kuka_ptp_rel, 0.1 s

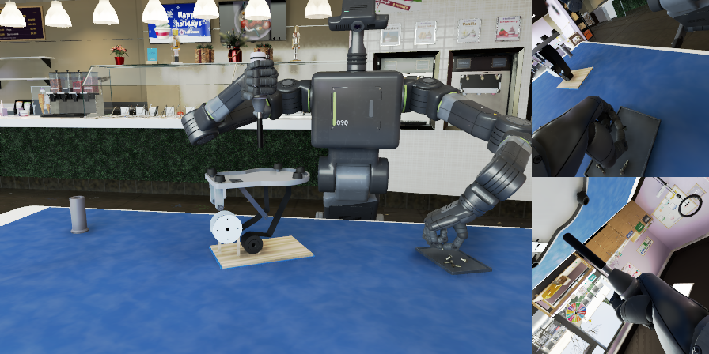R joints 64 53 -39 124 24 -65 -41, 576 -264 395, 87 -50 -6, 49 87 -11, 0, tips 36 65 102, 20 35 72, 5 34 72, -9 30 68, -21 28 67. L joints 72 35 -78 62 112 -84 -85, 496 195 14, -13 4 -99, 31 95 0, 0, tips 17 -39 106, 19 -51 108, 7 -45 63, -10 -43 56, -22 -42 51. Torso joints 251. Base. Camera 1491 -43 381, -97 -17 -20, -18 98 -1

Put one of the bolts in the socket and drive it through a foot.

; hold
